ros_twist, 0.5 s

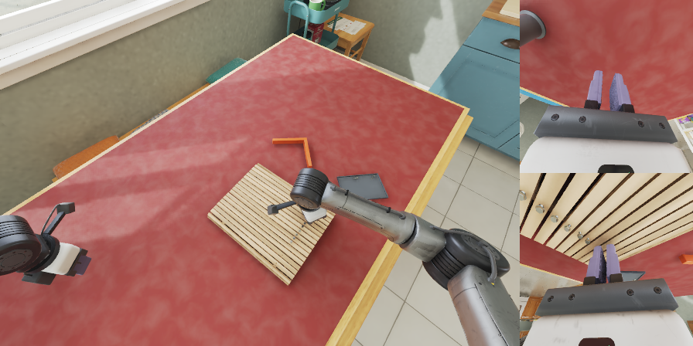R 489 -150 51, 6 -20 -98, 93 36 -1, 6. L 330 420 129, 0 0 -100, -15 -99 0, 16. Base. Head 0 58. Camera 229 0 679, 54 0 -84, 0 -100 0

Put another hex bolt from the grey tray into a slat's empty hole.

right_twist: {linear: {x: 0.000, y: 0.000, z: -0.010}, angular: {x: 0.00, y: 0.00, z: 0.00}}
right_gripper: {position: 0.000}
left_twist: {linear: {x: 0.000, y: 0.000, z: 0.000}, angular: {x: 0.00, y: 0.00, z: 0.00}}
left_gripper: {position: 0.016}
cmd_vel: {linear: {x: 0.000, y: 0.000}, angular: {z: 0.000}}
head: {pan: 0.00, tilt: 0.00}
